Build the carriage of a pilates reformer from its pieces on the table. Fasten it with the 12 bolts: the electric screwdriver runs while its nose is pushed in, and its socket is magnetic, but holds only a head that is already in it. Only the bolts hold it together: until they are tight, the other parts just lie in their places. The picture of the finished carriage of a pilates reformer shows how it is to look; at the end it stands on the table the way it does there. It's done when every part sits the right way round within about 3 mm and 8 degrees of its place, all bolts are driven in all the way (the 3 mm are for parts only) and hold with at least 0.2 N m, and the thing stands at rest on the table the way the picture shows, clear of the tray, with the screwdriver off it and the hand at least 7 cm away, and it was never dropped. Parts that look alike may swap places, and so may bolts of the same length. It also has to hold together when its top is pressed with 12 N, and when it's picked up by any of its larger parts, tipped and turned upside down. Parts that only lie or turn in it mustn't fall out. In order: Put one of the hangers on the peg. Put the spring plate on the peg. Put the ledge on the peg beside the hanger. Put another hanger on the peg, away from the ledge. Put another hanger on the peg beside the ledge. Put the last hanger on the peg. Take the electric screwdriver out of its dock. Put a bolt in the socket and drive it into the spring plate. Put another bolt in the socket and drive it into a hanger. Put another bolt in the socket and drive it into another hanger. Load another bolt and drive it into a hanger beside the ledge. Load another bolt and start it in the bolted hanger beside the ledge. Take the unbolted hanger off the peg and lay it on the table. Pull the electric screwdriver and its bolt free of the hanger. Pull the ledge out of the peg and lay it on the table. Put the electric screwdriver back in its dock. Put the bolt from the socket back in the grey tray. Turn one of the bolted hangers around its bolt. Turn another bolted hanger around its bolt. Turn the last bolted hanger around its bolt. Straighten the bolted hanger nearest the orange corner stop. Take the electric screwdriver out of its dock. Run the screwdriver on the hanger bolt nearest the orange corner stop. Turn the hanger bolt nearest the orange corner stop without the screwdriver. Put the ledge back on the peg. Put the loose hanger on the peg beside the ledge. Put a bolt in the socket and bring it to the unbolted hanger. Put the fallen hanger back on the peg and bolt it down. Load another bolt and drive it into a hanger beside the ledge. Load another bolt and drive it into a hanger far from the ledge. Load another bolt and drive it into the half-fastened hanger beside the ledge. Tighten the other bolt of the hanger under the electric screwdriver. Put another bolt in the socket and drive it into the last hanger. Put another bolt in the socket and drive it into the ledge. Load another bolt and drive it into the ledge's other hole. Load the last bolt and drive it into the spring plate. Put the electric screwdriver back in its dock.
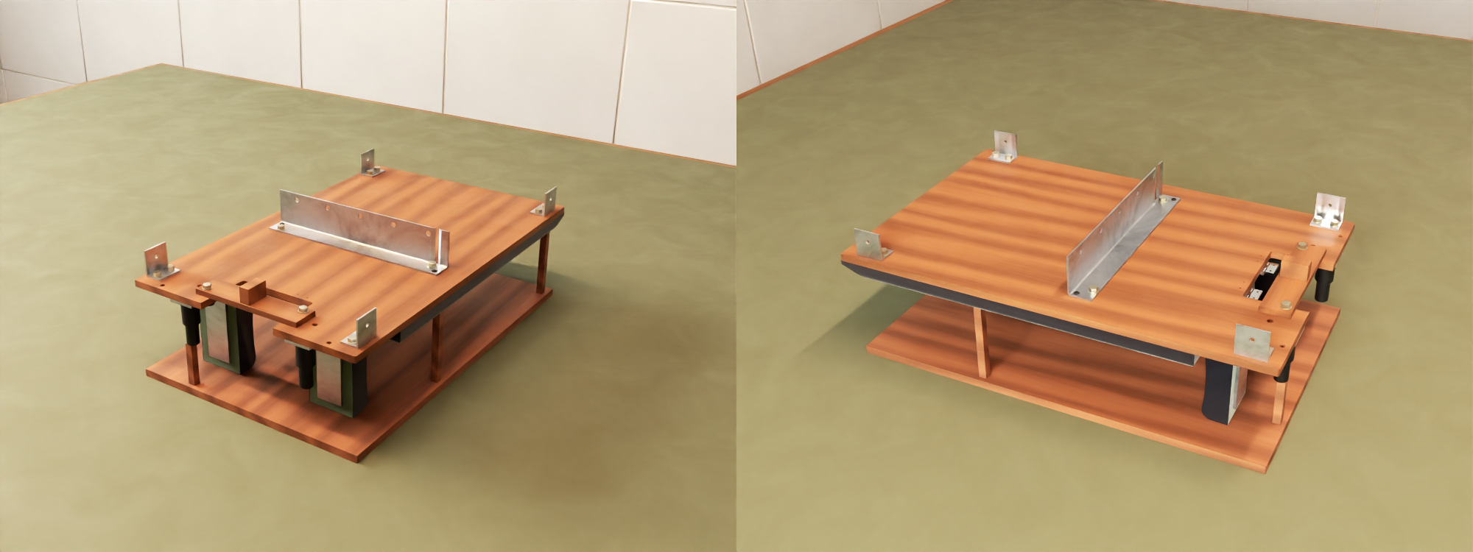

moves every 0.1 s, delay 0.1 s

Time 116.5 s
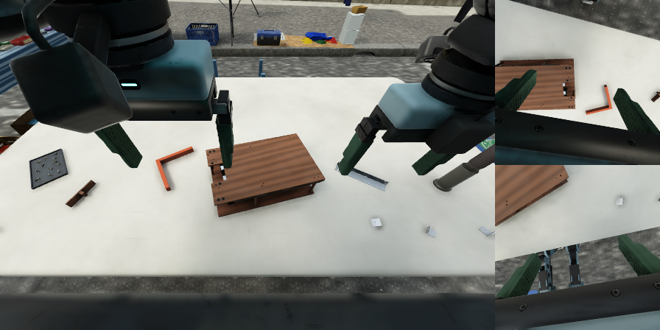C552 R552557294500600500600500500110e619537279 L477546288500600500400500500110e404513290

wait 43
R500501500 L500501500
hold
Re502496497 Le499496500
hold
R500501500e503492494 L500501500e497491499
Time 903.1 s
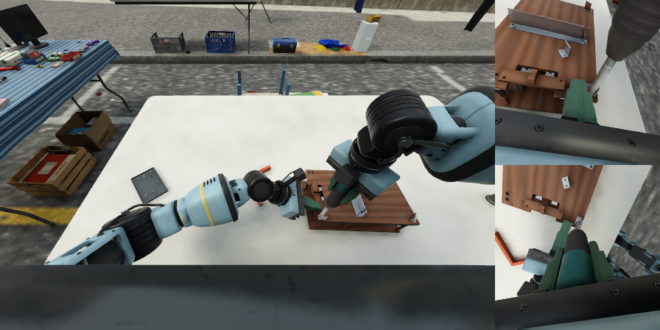C551 R556595307501600501549500413033e628546280 L557627313588547492491500400000e438601287

hold
hold
hold
R500500499
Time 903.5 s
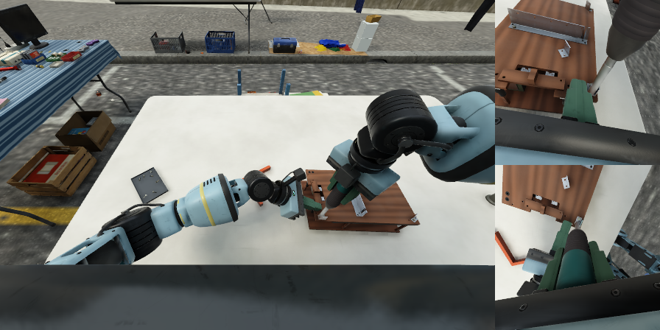C551 R556595307501600501550500413033e628546280 L557627313588547492491500400000e438601287

R499506499
R499511499
R499510500
R499507500
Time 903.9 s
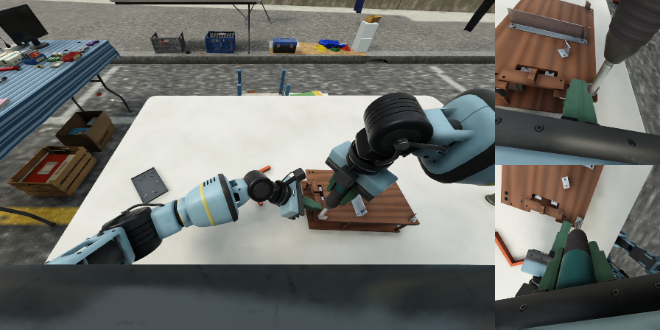C551 R556597307501600501550500413033e628546281 L557627313588547492491500400000e438601287

R499501499
R499496499
R499496499
hold
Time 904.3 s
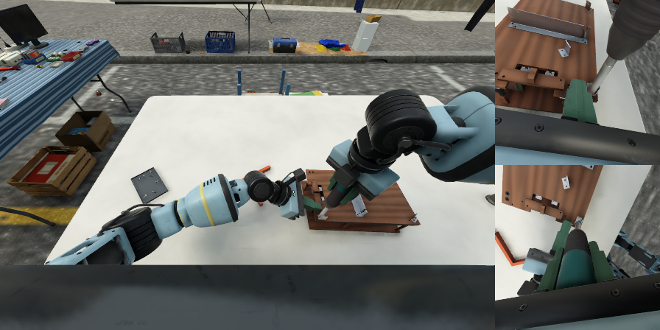C551 R556595307501600501550500413033e628546281 L557627313588547492491500400000e438601287

hold
hold
hold
hold
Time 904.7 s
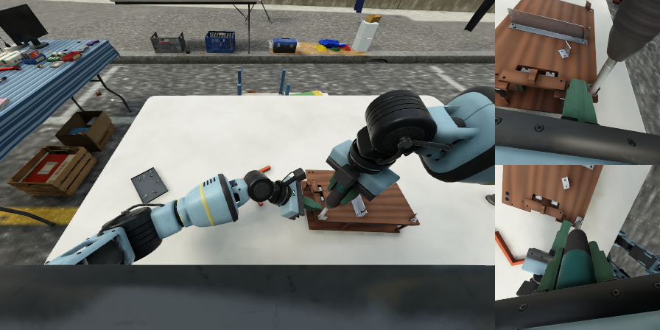C551 R556595307501600501550500413033e628546281 L557627313588547492491500400000e438601287

hold
R500500500
R500506500
R500511500e501502498
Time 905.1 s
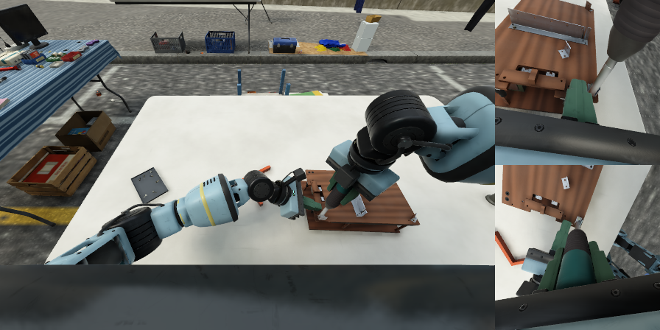C551 R556596307501600501550500413033e628546280 L557627313588547492491500400000e438601287

R500510500
R500507501
R500502500499501502500
R500497500
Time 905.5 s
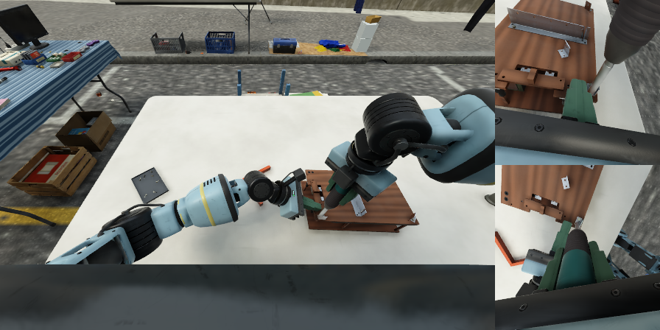C551 R556596308501600501550500413033e628546281 L557628314588547492491500400000e438602287

R500496500
hold
hold
hold
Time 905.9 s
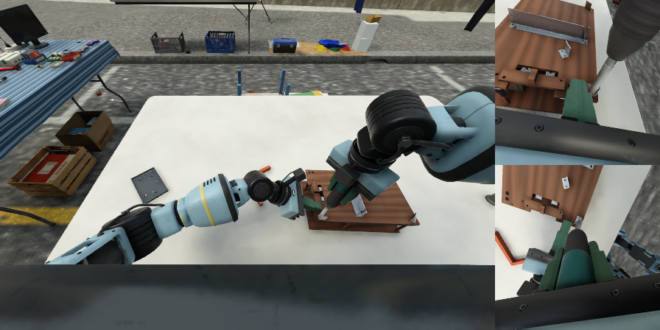C551 R556596307501600500550500413033e628545280 L557627313588547492491500400000e438601287

hold
hold
hold
hold
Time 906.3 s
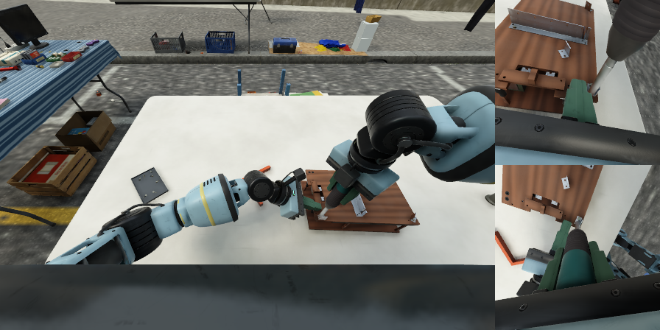C551 R556596307501600501550500413033e628545280 L557627314588547492491500400000e438601287

R499505500
R499511500
R499511500
R500508500
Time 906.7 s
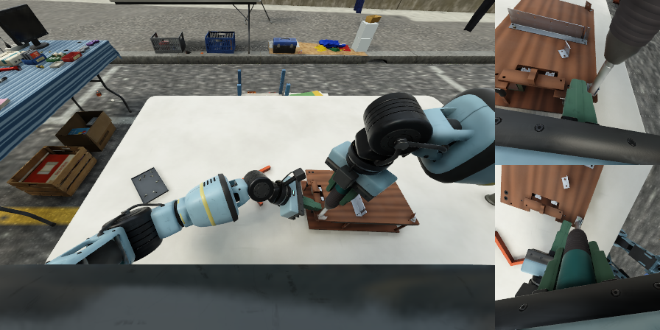C551 R556597307501600500551500414033e628546281 L557627314588547492491500400000e438601287

R500503500
R500498500
R500496500
hold
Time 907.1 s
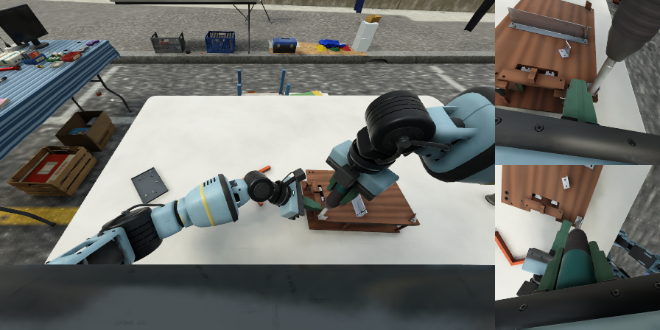C551 R556596307500600500550500413033e628546280 L557627313588547492491500400000e438601287

hold
hold
hold
hold
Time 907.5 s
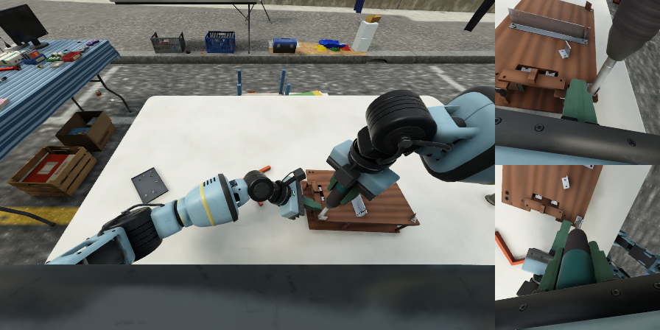C551 R556596307500600500550500413033e628546280 L557627314588547492491500400000e438601287

hold
hold
R499505500
R499510500
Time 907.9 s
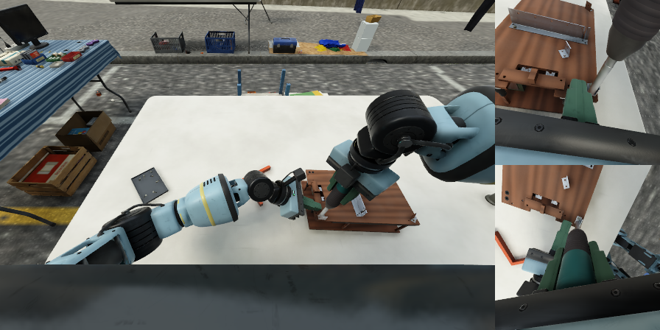C551 R556596307501600500550500413033e628546280 L557627313588547492491500400000e438601287

R499510500
hold
R499503500
R499498499
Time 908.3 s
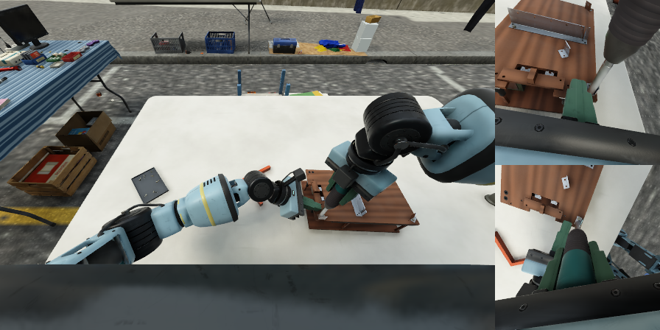C551 R556596308501600500550500413033e628546281 L557628314588547492491500400000e438602287

R499496500
hold
hold
hold
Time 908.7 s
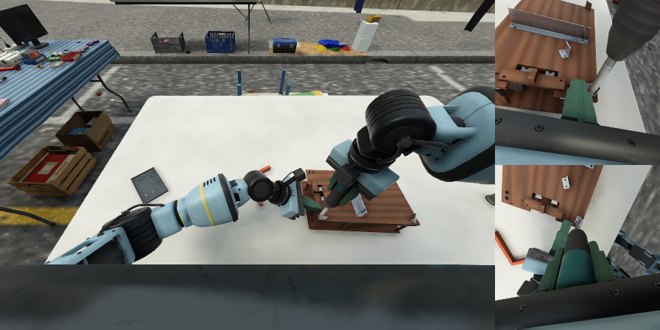C551 R556596307501600500550500413033e628546281 L557627313588547492491500400000e438601287

hold
hold
hold
hold
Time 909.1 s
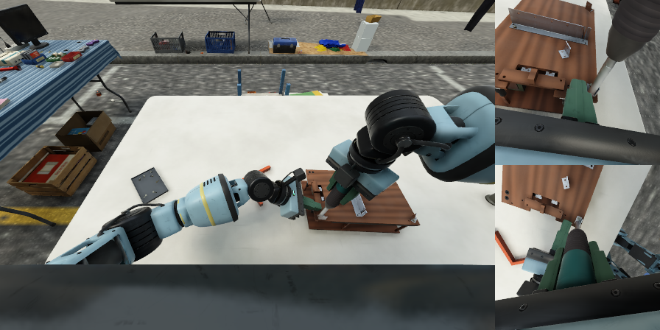C551 R556596307500600500550500413033e628546281 L557627314588547492491500400000e438601287

R499504499
R500509499
R500510499
hold
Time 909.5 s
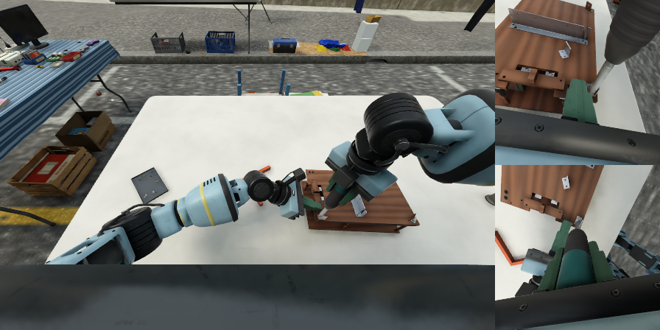C551 R556597307500600501551500414033e628546281 L557627314588547492491500400000e438601287

R500503499
R500497499
R500495499
hold
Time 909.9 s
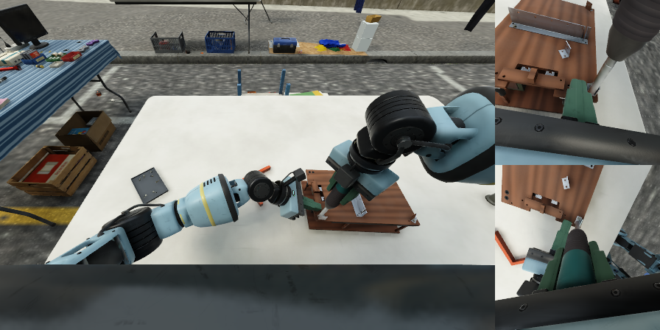C551 R556596307500600500550500413033e628546280 L557627313588547492491500400000e438601287

hold
hold
hold
hold
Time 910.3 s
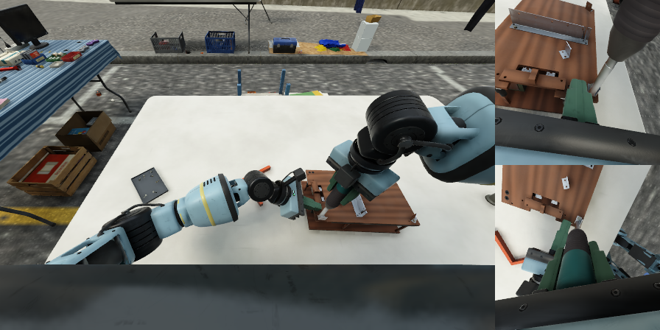C551 R556596307500600500550500413033e628546280 L557627314588547492491500400000e438601287

hold
hold
R500502500
R500508500
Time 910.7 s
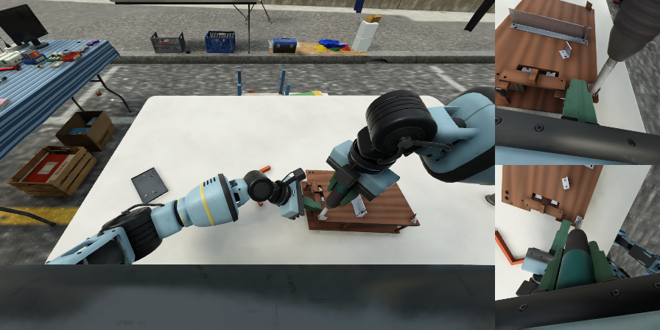C551 R556596307500600500550500413033e628546280 L557627313588547492491500400000e438601287

R500511500
hold
R500503500e501498499
R500497500
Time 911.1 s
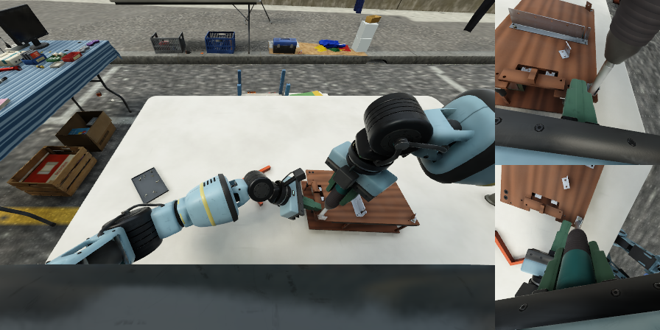C551 R556596308500600500550500413033e628546281 L557628314588547492491500400000e438602287

R500495500
hold
R500498500
hold
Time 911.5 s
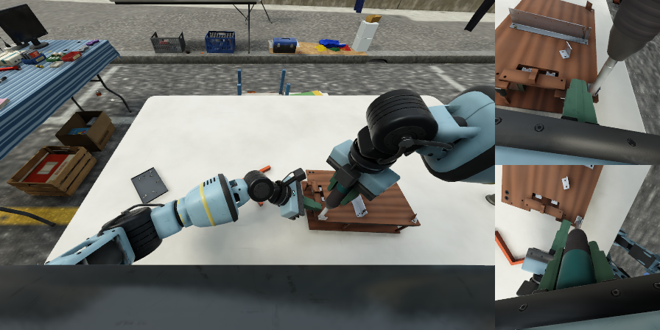C551 R556595307500600500550500413033e628545280 L557627313588547492491500400000e438601287

hold
hold
hold
hold
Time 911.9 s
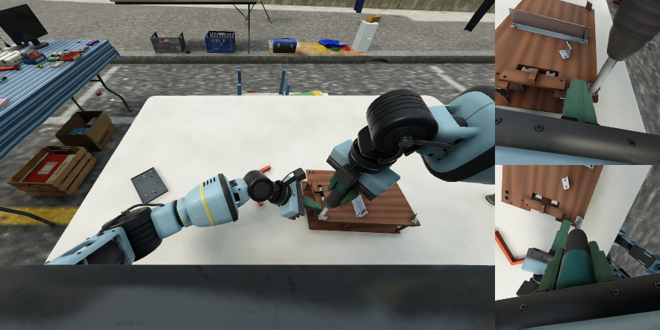C551 R556595307500600500550500413033e628545280 L557627313588547492491500400000e438601287

R499503499
R499509499
R499511499
hold
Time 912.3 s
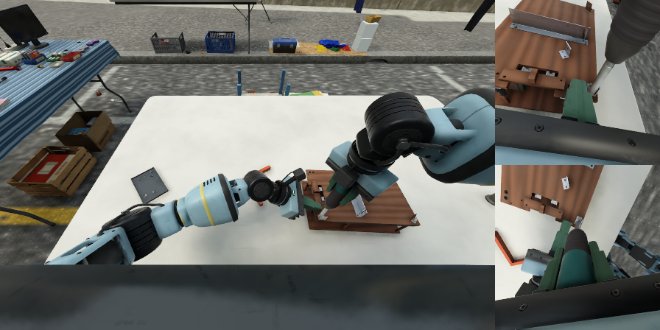C551 R556597307501600500550500414033e628546281 L557627313588547492491500400000e438601287

R499504499
R500498499
R500495500
hold
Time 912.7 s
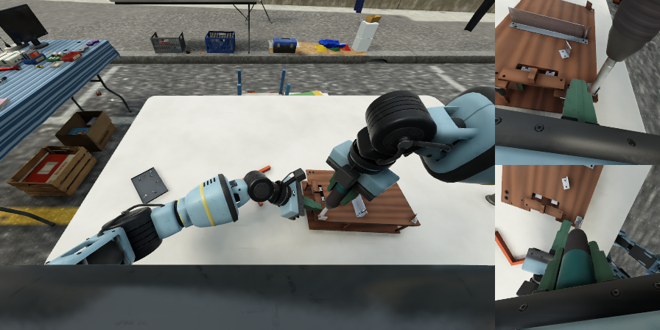C551 R556595307500600500550500413033e628545280 L557627313588547492491500400000e438601287

R499499499
hold
hold
hold
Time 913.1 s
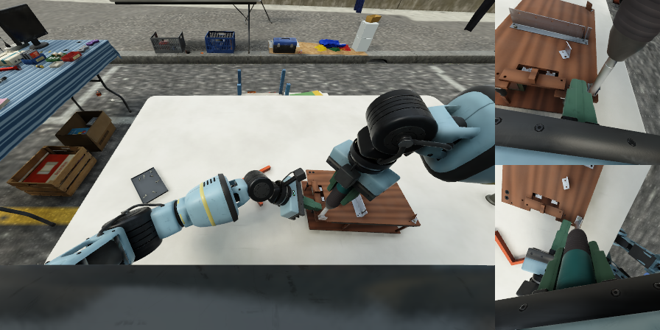C551 R556595307500600500550500413033e628545280 L557627313588547492491500400000e438601287

hold
hold
R500502500
R500508501
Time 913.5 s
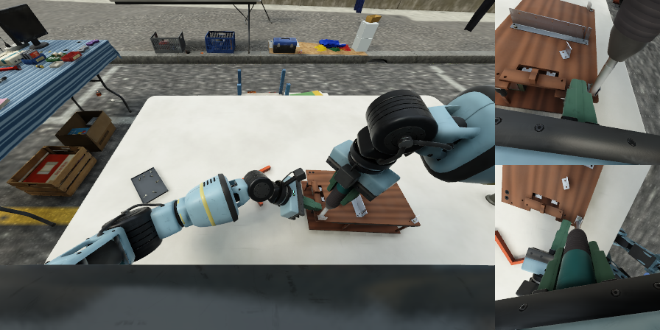C551 R556595307500600500550500413033e628545280 L557627313588547492491500400000e438601287

R500511501
R500508501
R500505501
R500499500
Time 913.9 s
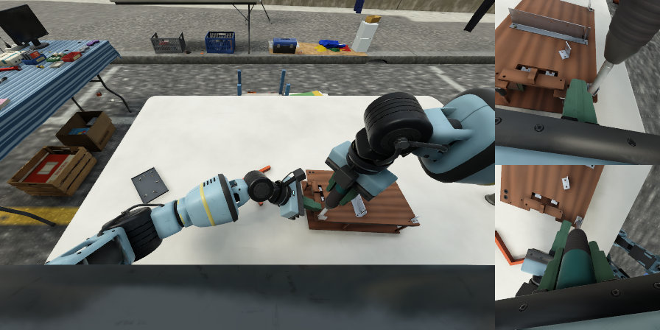C551 R556597308500600500550500413033e628546281 L557627314588547492491500400000e438602287

R500496500
R500497500
hold
hold
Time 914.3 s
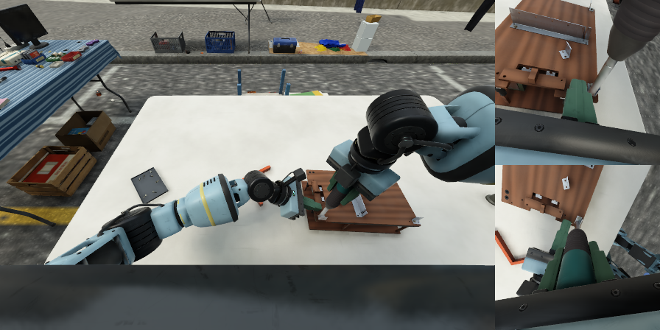C551 R556595307500600500550500413033e628546280 L557627313588547492491500400000e438601287

hold
hold
hold
hold
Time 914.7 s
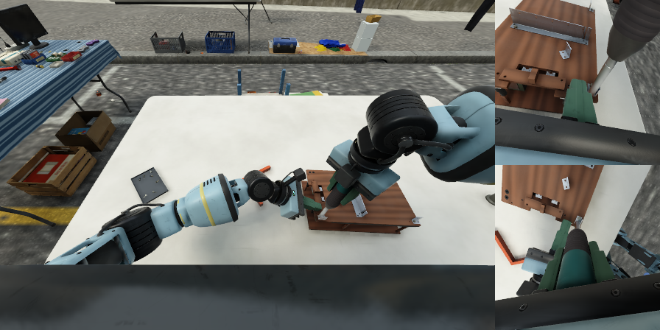C551 R556595307500600500550500413033e628546280 L557627313588547492491500400000e438601287

R500502500
R500507500
R499511500
R500509500
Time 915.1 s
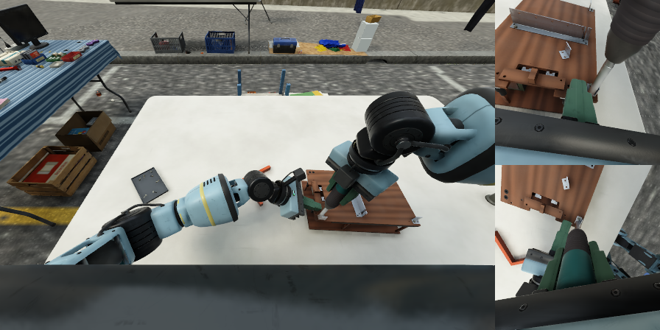C551 R556596307500600500550500414033e628546281 L557627313588547492491500400000e438601287

R500506500
R500500500
R500496499
hold
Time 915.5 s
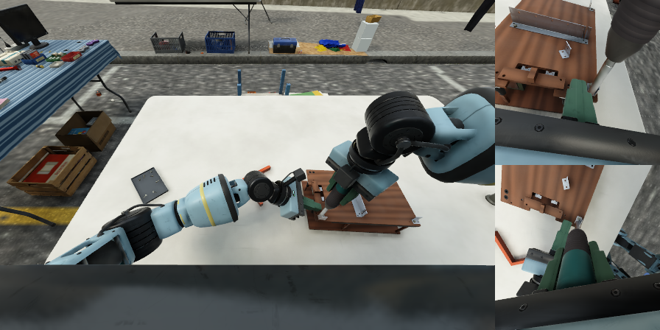C551 R556595307500600500550500413033e628546280 L557627313588547492491500400000e438601287

hold
hold
hold
hold
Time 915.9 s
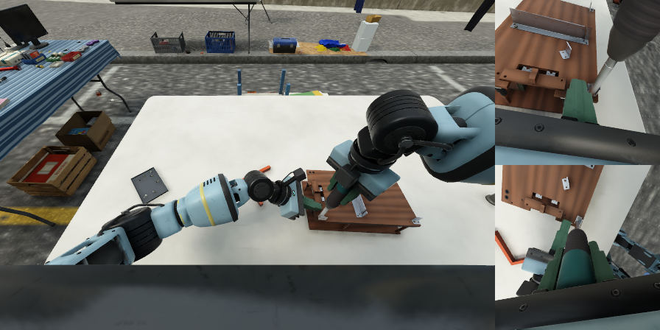C551 R556595307500600500550500413033e628546280 L557627313588547492491500400000e438601287

hold
hold
R499501500
R500506500
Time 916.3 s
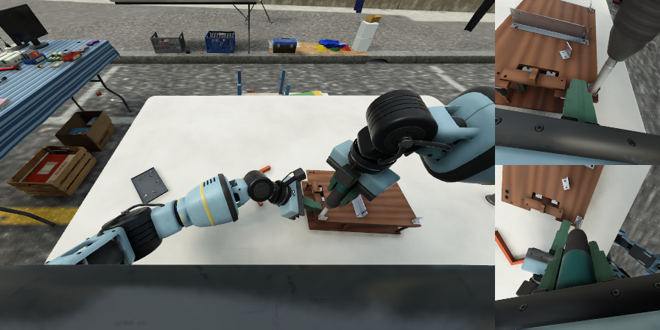C551 R556596307500600500550500413033e628546280 L557627313588547492491500400000e438601287

R500511500
R500509500
R500507500500501500500
R500501500e500497499
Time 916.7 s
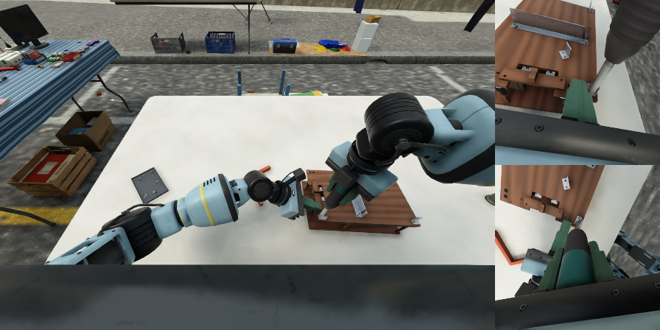C551 R556597307500600500550500413033e628547281 L557627314588547492491500400000e438602287

R500496500
R500496500
hold
hold
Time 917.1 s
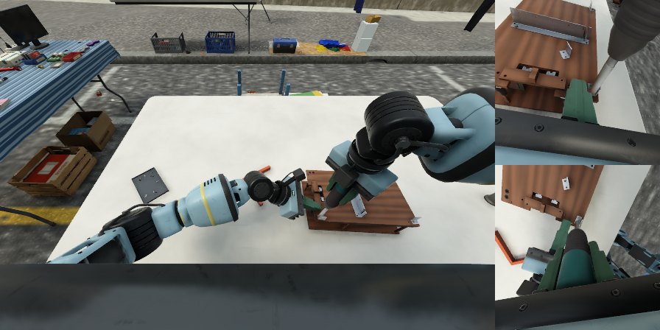C551 R556596307500600500550500413033e628546281 L557628314588547492491500400000e438602287

hold
hold
hold
hold
